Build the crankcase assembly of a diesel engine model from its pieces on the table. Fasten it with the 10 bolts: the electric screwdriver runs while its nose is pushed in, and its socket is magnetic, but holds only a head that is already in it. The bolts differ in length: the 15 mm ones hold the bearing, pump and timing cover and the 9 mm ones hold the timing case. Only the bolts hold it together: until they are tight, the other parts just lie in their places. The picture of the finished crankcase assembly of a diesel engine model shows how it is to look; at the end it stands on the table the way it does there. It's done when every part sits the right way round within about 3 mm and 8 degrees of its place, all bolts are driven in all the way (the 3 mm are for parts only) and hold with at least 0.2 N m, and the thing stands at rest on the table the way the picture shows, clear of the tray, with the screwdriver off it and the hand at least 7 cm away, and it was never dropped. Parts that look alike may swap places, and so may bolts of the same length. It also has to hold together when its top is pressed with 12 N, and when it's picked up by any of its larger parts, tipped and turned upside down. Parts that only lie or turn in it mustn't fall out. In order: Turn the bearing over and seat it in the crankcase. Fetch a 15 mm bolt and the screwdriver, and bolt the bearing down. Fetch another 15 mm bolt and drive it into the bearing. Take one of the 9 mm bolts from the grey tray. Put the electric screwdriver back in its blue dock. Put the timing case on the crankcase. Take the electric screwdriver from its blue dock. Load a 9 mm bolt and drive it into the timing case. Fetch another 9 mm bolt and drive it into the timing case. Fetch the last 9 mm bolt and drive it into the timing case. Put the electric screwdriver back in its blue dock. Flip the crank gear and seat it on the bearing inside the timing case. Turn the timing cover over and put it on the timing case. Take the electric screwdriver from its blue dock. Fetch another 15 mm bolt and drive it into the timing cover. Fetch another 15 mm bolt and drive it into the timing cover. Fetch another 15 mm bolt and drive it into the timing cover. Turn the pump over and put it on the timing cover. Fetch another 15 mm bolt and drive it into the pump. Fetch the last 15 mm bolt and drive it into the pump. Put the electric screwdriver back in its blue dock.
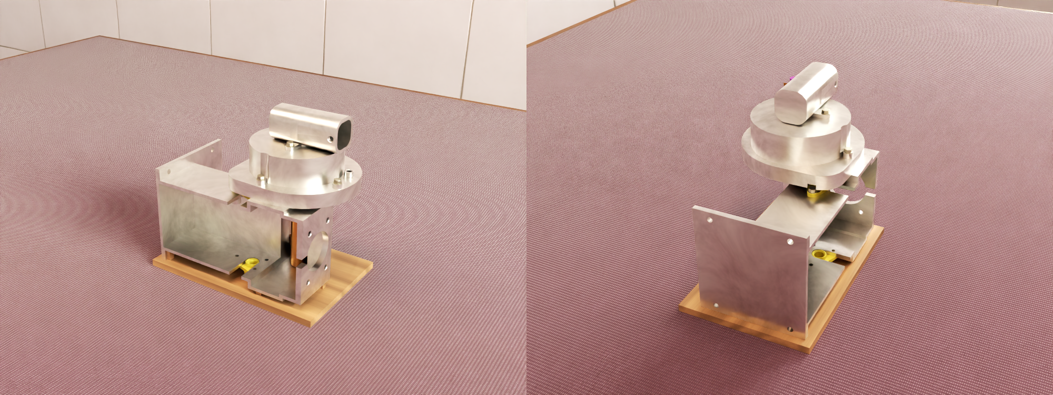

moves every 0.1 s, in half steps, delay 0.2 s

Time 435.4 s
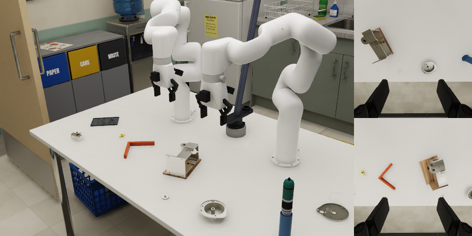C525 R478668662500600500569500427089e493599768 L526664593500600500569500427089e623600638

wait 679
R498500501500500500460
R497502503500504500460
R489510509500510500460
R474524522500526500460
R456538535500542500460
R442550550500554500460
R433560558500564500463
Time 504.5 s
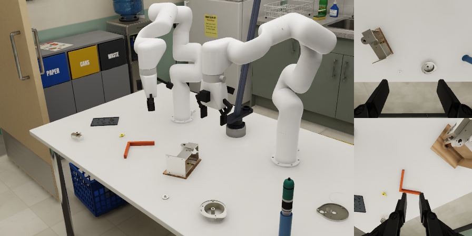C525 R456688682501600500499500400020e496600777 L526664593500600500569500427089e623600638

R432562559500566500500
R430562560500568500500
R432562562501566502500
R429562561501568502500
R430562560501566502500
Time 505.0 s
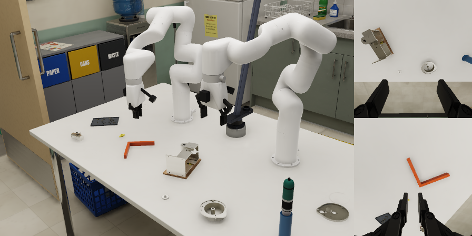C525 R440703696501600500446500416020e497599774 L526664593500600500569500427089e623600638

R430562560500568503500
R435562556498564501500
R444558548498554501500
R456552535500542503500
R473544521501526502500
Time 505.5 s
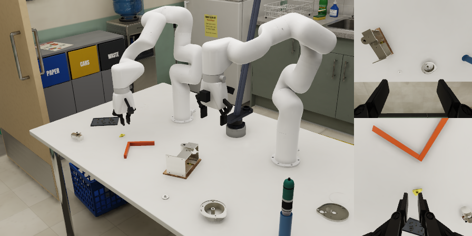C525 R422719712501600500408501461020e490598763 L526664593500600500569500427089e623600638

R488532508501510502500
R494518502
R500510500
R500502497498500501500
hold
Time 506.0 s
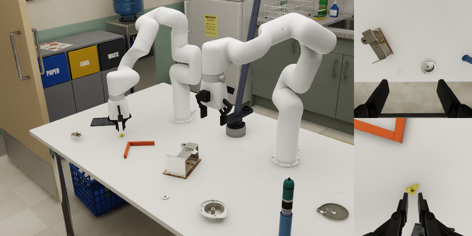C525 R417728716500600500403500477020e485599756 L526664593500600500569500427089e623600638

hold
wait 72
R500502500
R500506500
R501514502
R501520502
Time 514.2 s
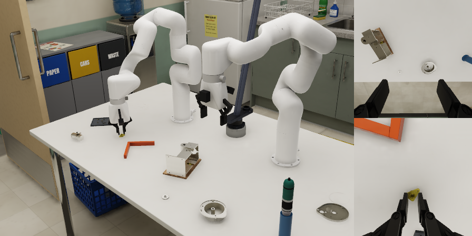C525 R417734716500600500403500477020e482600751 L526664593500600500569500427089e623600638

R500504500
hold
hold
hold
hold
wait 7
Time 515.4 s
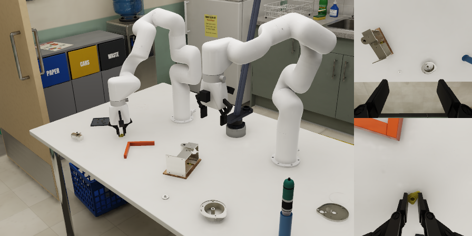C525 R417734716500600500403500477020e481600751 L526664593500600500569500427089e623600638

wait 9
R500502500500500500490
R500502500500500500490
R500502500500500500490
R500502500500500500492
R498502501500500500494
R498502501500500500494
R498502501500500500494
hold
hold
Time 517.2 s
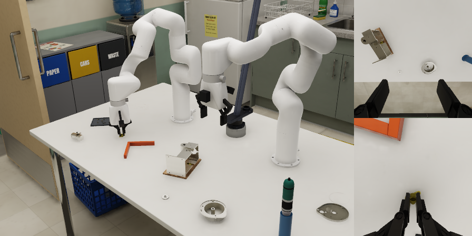C525 R418734716501600500403501476012e481600751 L526664593500600500569500427089e623600638

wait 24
R500502500
hold
hold
hold
hold
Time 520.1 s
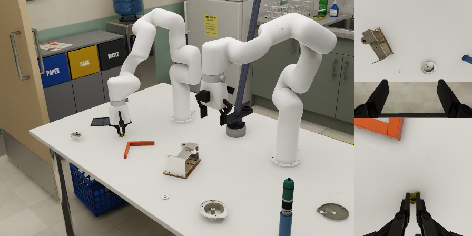C525 R418734716501600500403501476011e481600751 L526664593500600500569500427089e623600638

hold
L500500500500500500460
R500498500 L498500501501498502460
R500494500 L497502503504492502460
R502478496499504498500 L491504508512478508460
R508462488496512495500 L483506514520464514460
R522450468488530486500 L477508520530450519465
R541448449483546475500 L471510525537440521500
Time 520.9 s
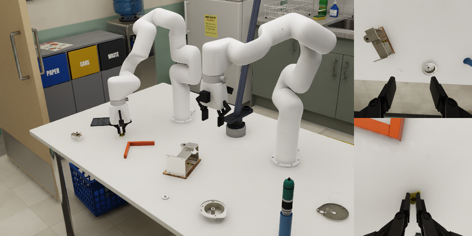C525 R418731716501600499402501479011e484599754 L524665595496600505576506435057e623600638

R550444433481560466500 L471512525543434519500
R557444425482568460500 L470508526548436516500
R561442418484572453500 L470508526553438512500
R564444418487570448500 L468508527556440510500
R564442418489568444500 L470510526559442504500
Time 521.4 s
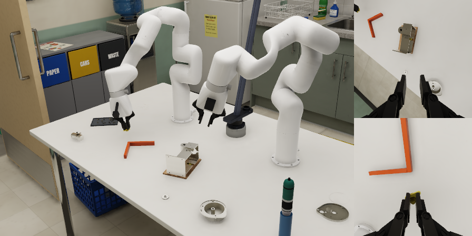C525 R429718700521595479407526525011e489598761 L517667601471590532594533491027e625600638

R565442420493566440500 L470510526562446502500
R566440417498562436500 L470510526565448499500
R566440417499558432500 L471510528570452495500
R564442418502554429500 L470508526571458494500
R563444420507552425500 L470510526573462493500
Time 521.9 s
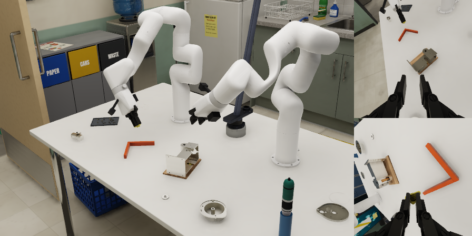C525 R448701677548573451467567567011e489598760 L509669609447563557581516557027e622600637

R563444420511544424500 L470508526576468490500
R564442418511540421500 L470508526579472487500
R561442421513534420500 L471506525578478486500
R563442420515530416500 L471508525578482486500
R560444422517524416500 L471506525569488488500
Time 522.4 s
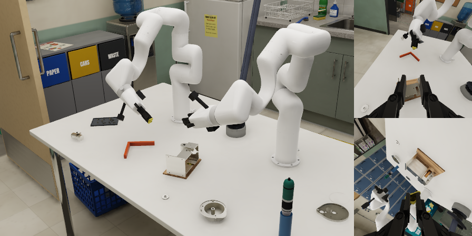C525 R463686656564539434540556572011e487599755 L501672615434526571560462570027e608599633

R561446424519518418500 L470506526559492489500
R552450434517512427500 L470504529542496493500
R541462449513508441500 L472502532521500497500
R524478469507504462500 L475502529
R515490484503502482500 L480500523503500500500
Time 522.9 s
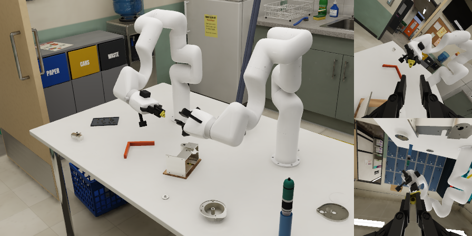C525 R476674640569507428571511569011e485601746 L494673622431502572551431551027e594600632

R502498496500502494500 L488500513
L494500505
hold
hold
hold
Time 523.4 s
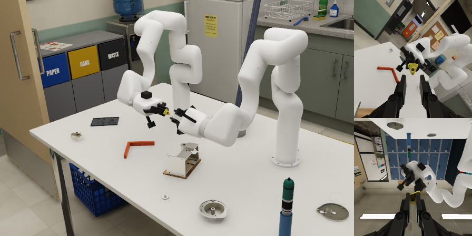C525 R478672637569500427573500569011e485601745 L490673626431500572551429549027e592601633

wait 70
L498500501
L497500503
L497500505
L491500511498500501500
L485500516498500504500
L479500521
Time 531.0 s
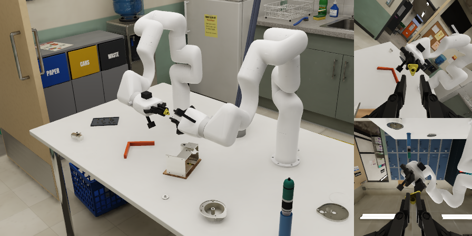C525 R478672637568500427573500568011e485601745 L490673627431500572551430549027e592601633

L477500520
L482498519
L488500513
L492500507
L495500504
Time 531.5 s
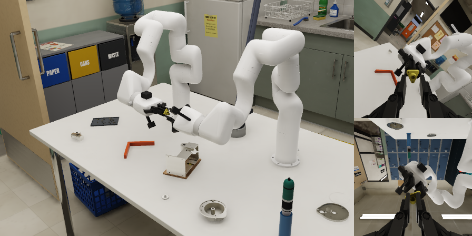C525 R478672637569500427573500569011e485601745 L485673631431500572552431550027e591601634

hold
L500500500
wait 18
L500500500500500500473
hold
hold
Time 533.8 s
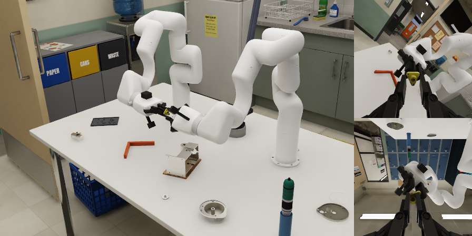C525 R478672637568500427573500568011e485601745 L484673632431500572552431550027e590601634

hold
hold
hold
hold
hold
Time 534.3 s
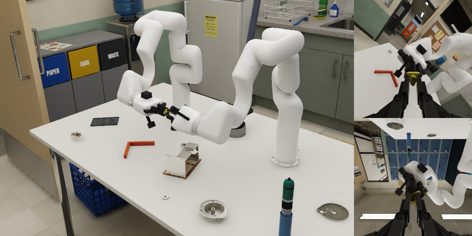C525 R478672637568500427573500568011e485601745 L484673632431500572552431550014e590601634

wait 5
R500500500500500500515
R500500500500500500509
hold
hold
hold
hold
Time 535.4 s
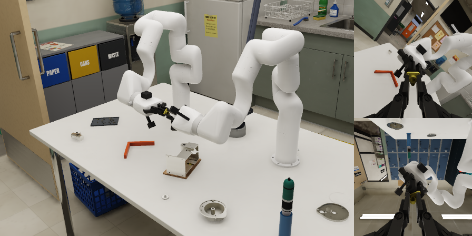C525 R478672637568500427573500568020e484601745 L484673632431500572552431550014e590601634

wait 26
R498500501 L502500499
R495500504 L506500495
R486500515 L515500484
R475500527500500500489 L525500473497500500500
R462502541500500503500 L534504468490502501500
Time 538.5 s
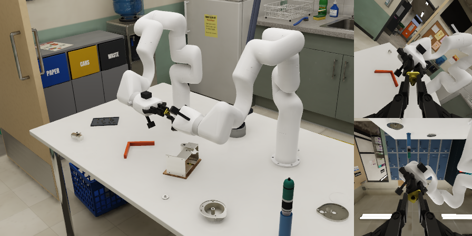C525 R477672638569500427573500569020e484601745 L486673631431500572552431550014e591601634

R455508552502498509500 L536508471481502503500
R449518560503494519500 L530518482461504504500
R445528568502490527500 L523526496443508507500
R441534575503488534500 L517532504430512508500
R439538579506488537500 L518536508424516507500
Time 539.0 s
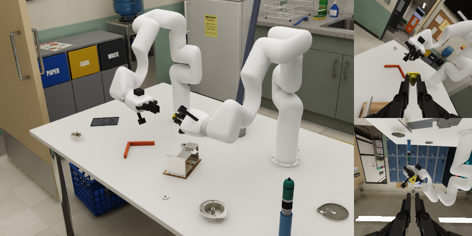C525 R464676654570512430569510571008e483600749 L494677625433520572558453567014e599599633

R440540578504486539500 L516536510423522506500
R440544581504484539500 L515536508423526506500
R442542579506480537500 L515536511428532502500
R439542579506480537500 L516536510429536500500
R437542580506480537500 L517536507431542499500
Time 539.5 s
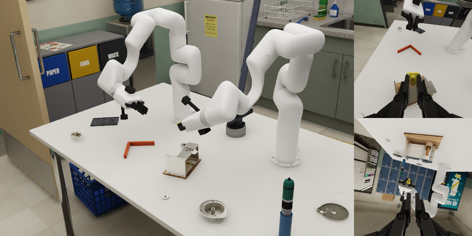C525 R451686673571536439555526579008e481600752 L498686627444557561574500568014e612599636

R437544583506478537500 L518536508434546497500
R437542583507476536500 L518536508438548493500
R437540580509476535500 L516536510440550489500
R439540579507476533500 L518536508444554485500
R437542583507474533500 L519536510447558482500
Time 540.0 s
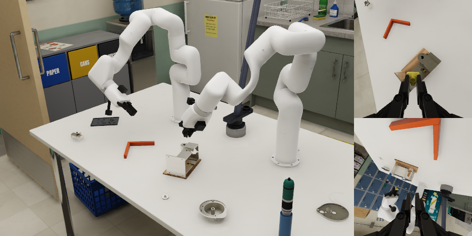C525 R434698696564563456527535590008e478601752 L503696629470590533595526517014e613598638

R439542582509472532500 L519536507453558480500
R439538579509472532500e487506485 L518534508456558477500
R436538582509472529500 L515536505465548478500
R436538582509470529500 L511538504476536481500
R436542579511468528500 L507536502487520488500
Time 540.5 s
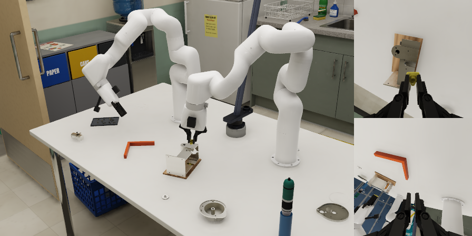C525 R419707716554579473498533594008e475602749 L506704630494600507594508467014e605598640

R435542580514468528500 L504528502493510495500
R437542580514468528500 L501518502
R437540580512468526500
R440540581514468522500
R439542579515468524500
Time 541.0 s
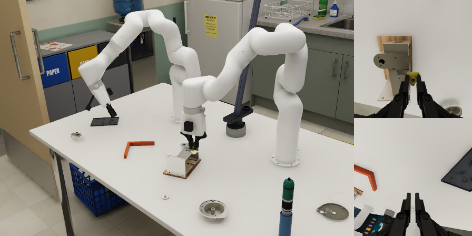C525 R402718739537593497463518591008e470604746 L507710631500600500590500457014e600599640

R439540574515470521500
R447538567513472518500
R461532544509480513500
R479526528508490509500
R491520511504494505500
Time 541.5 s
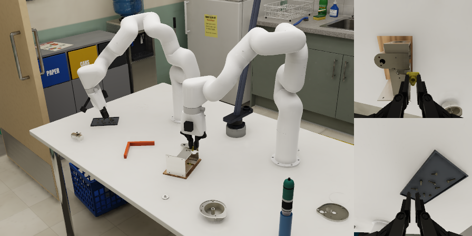C525 R390727755524596513443503582008e464608743 L507710631500600500590500457014e601599640

R496510501
hold
hold
hold
hold
